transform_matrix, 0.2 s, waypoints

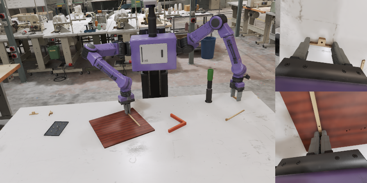R 473 -189 784, 0 0 -100, 48 -88 0, 8. L 321 551 774, 0 1 -100, 97 25 0, 61. Base. Camera 1801 -17 1562, -90 -7 -43, -4 100 -7
right matrix: 0.878 0.479 0.003 0.473 0.479 -0.878 -0.002 -0.189 0.002 0.004 -1.000 0.784; gripper: 0.008
left matrix: -0.254 0.967 0.001 0.321 0.967 0.253 0.006 0.551 0.005 0.002 -1.000 0.774; gripper: 0.061
base: 0.000 0.000 0.000

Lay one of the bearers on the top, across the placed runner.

right matrix: 0.877 0.480 0.000 0.472 0.480 -0.877 -0.002 -0.189 -0.001 0.002 -1.000 0.783; gripper: 0.000
left matrix: -0.254 0.967 0.001 0.321 0.967 0.254 0.006 0.551 0.005 0.002 -1.000 0.785; gripper: 0.051
base: 0.000 0.000 -0.001
